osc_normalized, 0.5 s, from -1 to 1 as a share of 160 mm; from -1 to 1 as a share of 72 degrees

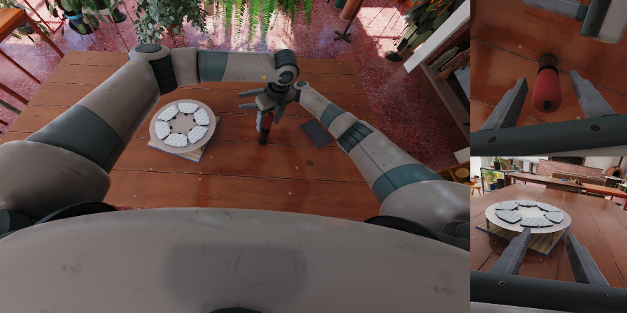R 679 -2 124, -9 98 -17, 100 9 0, 60. L 542 -112 140, 1 0 -100, 49 -87 1, 72. Base. Camera 119 1 708, 43 2 -90, 5 -100 0

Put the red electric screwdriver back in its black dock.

[0.000, 0.000, 0.000, 0.000, 0.000, 0.000, 0.07, 0.000, -0.001, 0.172, 0.000, 0.000, 0.000, -0.13, 0.000, 0.000, 0.000]
